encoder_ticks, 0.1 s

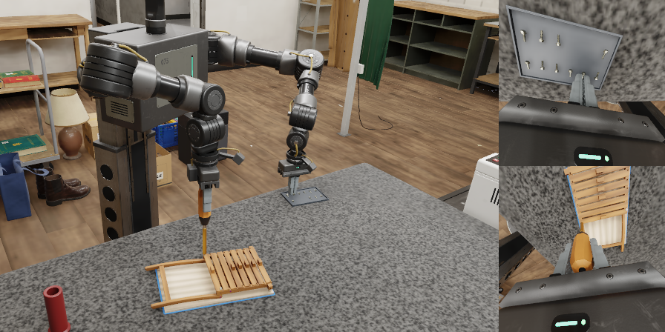R joints 115 42 -124 121 -67 8 -62, 454 -303 200, 0 0 -100, 73 -68 0, 31. L joints 87 24 -120 98 -59 -8 -55, 488 202 15, 0 0 -100, -62 -78 0, 2. Torso joints 733. Base. Camera 1045 -1163 829, -43 79 -44, 87 50 5
3362,2526,639,3428,1291,2137,1342,31,3033,2324,681,3168,1374,1962,1418,2,733,0,0,2048

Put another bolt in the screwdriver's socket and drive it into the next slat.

3361,2523,641,3426,1291,2138,1345,0,3032,2325,680,3168,1376,1961,1416,3,733,0,0,2048
